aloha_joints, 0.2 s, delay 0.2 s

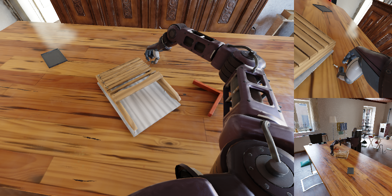R joints 76 53 -76 71 94 -54 -2, 607 -269 18, -7 20 -98, 95 32 0, 5, tips 15 27 91, 15 52 92, 5 36 62, -8 33 55, -18 33 50. Torso joints 484. Base. Head -24 53. Camera 119 -33 437, 55 -24 -80, -41 -91 0
[1.331, 0.932, -1.320, 1.245, 1.643, -0.941, -0.028, 0.06, 0.015, 0.027, 0.091, 0.015, 0.052, 0.092, 0.005, 0.036, 0.062, -0.008, 0.033, 0.055, -0.018, 0.033, 0.050, 0.484, 0.000, 0.000, 0.000, -0.419, 0.926]

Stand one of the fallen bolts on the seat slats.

[1.312, 0.935, -1.339, 1.305, 1.585, -0.898, 0.070, 0.06, 0.015, 0.027, 0.091, 0.015, 0.052, 0.092, 0.005, 0.036, 0.062, -0.008, 0.033, 0.055, -0.018, 0.033, 0.050, 0.484, 0.000, 0.000, 0.000, -0.419, 0.926]
